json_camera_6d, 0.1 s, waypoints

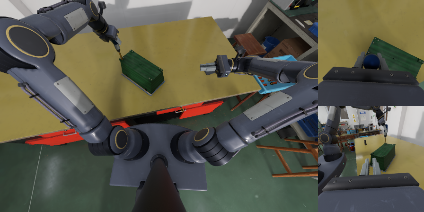R 232 -205 567, -99 1 16, 5 -92 39, 9. L -257 -386 637, 14 -6 99, 95 29 -11, 36. Base. Camera 1469, 0 -39 -92
{"right": {"position": [0.232, -0.205, 0.567], "rotation": [-0.151, -0.395, -0.906, 0.049, -0.919, 0.392], "gripper": 0.009}, "left": {"position": [-0.257, -0.386, 0.637], "rotation": [0.275, -0.956, -0.099, 0.952, 0.286, -0.112], "gripper": 0.036}, "base": [0.000, 0.000, 0.000]}

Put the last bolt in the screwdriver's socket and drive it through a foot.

{"right": {"position": [0.233, -0.205, 0.567], "rotation": [-0.159, -0.392, -0.906, 0.049, -0.920, 0.389], "gripper": 0.010}, "left": {"position": [-0.257, -0.385, 0.641], "rotation": [0.269, -0.958, -0.096, 0.955, 0.279, -0.106], "gripper": 0.000}, "base": [0.000, 0.000, 0.000]}
